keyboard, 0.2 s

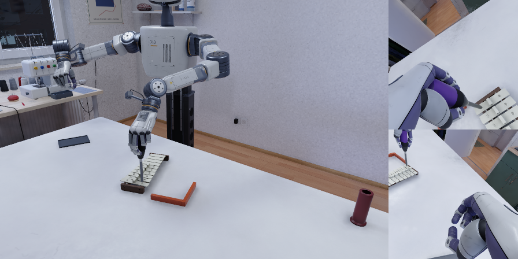R -558 326 1273, 31 95 -1, -2 0 -100, 0, tips 17 37 106, 19 58 108, 6 44 74, -10 40 66, -22 39 59. L -189 442 891, 0 100 -1, 35 0 94, 27, tips 15 -23 124, 23 -65 125, 6 -64 125, -10 -44 56, -22 -42 51. Base. Camera 617, 0 38 93, 100 -1 0

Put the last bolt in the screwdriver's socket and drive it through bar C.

L> x15 thumb -1 1 -1
